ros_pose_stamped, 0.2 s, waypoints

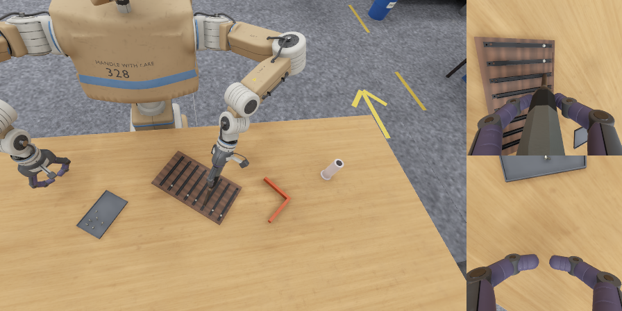R 370 -302 851, 0 0 -100, 65 -76 0, 12, tips 0 -15 130, 0 14 130. L 474 206 894, 32 -26 -91, 70 -57 42, 23, tips 0 19 145, 0 -20 146. Base. Camera 785 117 1637, -46 20 -86, 20 97 12
right_pose: {position: {x: 0.3698, y: -0.3018, z: 0.8509}, orientation: {x: -0.937, y: -0.349, z: 0.000, w: 0.000}}
right_gripper: {position: 0.0118}
right_thumb: {thumb_x: 0.0000, thumb_y: -0.0146, thumb_z: 0.1295}
right_index: {index_x: 0.0000, index_y: 0.0138, index_z: 0.1301}
left_pose: {position: {x: 0.4740, y: 0.2058, z: 0.8937}, orientation: {x: 0.882, y: 0.419, z: 0.092, w: 0.193}}
left_gripper: {position: 0.0226}
left_thumb: {thumb_x: 0.0000, thumb_y: 0.0189, thumb_z: 0.1452}
left_index: {index_x: 0.0000, index_y: -0.0203, index_z: 0.1460}
base: {forward: 0.0000, left: 0.0000, turn_left: 0.000}

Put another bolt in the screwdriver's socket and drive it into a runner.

right_pose: {position: {x: 0.3698, y: -0.3015, z: 0.8507}, orientation: {x: -0.937, y: -0.349, z: 0.000, w: 0.000}}
right_gripper: {position: 0.0116}
right_thumb: {thumb_x: 0.0000, thumb_y: -0.0148, thumb_z: 0.1295}
right_index: {index_x: 0.0000, index_y: 0.0144, index_z: 0.1302}
left_pose: {position: {x: 0.4701, y: 0.2102, z: 0.9151}, orientation: {x: 0.881, y: 0.419, z: 0.094, w: 0.198}}
left_gripper: {position: 0.0073}
left_thumb: {thumb_x: 0.0000, thumb_y: -0.0041, thumb_z: 0.1345}
left_index: {index_x: 0.0000, index_y: 0.0132, index_z: 0.1300}
